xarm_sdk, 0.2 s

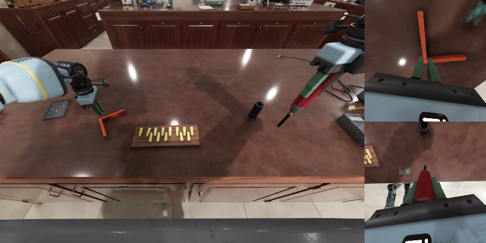R 500 -375 284, 0 0 -100, 20 -98 0, 33. L 639 405 64, -1 0 -100, -97 -25 1, 12. Base. Head 0 50. Camera 206 0 502, 64 0 -77, 0 -100 0
right.set_servo_cartesian([500.2, -374.7, 284.3, -179.9, 0.1, 11.5])
right.set_gripper_position(257)
left.set_servo_cartesian([639.0, 405.1, 63.9, 179.7, 0.2, -75.6])
left.set_gripper_position(92)
base.move(0.0, 0.0, 0.0)
head.move(-0.1, 50.0)

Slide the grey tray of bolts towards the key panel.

right.set_servo_cartesian([500.3, -374.5, 286.0, -179.9, 0.1, 11.5])
right.set_gripper_position(0)
left.set_servo_cartesian([649.0, 408.8, 61.1, 179.7, 0.1, -72.9])
